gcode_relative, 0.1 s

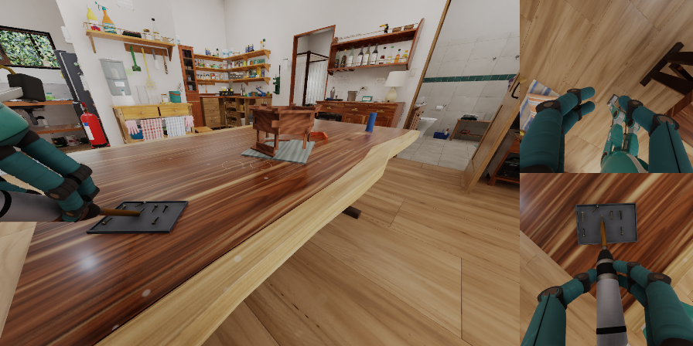R 470 -10 104, 18 -25 -95, -69 -72 6, 20, tips 0 -20 145, 12 17 146, -12 18 146. L 419 524 291, 0 0 -100, 55 -83 0, 33, tips 0 26 146, 12 -24 147, -12 -24 146. Base. Head -44 25. Camera 168 -64 232, 65 -63 -42, -70 -72 0

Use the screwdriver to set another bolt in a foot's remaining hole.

T1 G91 G1 X2.9 Y-2.8 Z0.2 A0.0 B0.0 C0.0 S5.5
T1 M100 (middle) 0.0 -1.3 -1.0
